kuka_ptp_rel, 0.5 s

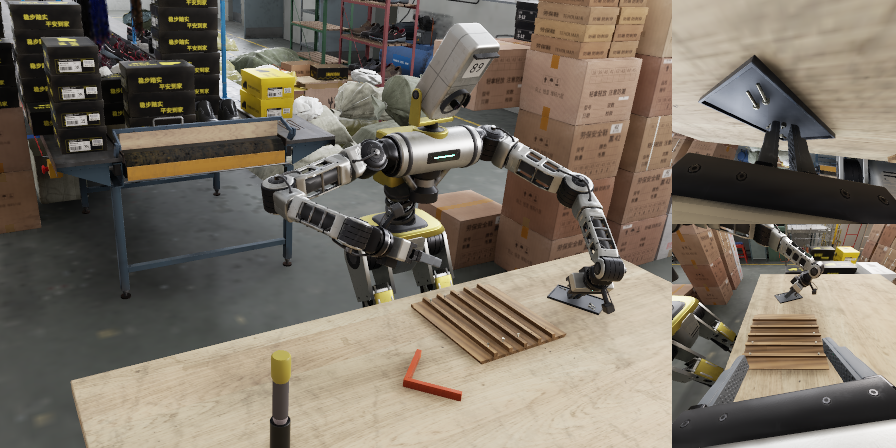R joints 36 80 -37 97 144 -78 85, 390 -282 242, 2 89 -46, 98 8 20, 100. L joints 73 26 -101 54 91 -108 4, 422 282 19, -61 28 -74, -43 -90 1, 13. Torso joints 385. Base. Camera 1439 -1162 897, -78 48 -39, 50 86 5

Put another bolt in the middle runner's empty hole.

L: PTP_REL {A1 0.93, A2 0.89, A3 0.47, A4 2.07, A5 0.39, A6 -1.08, A7 1.16}
L: GRIP(0.0)
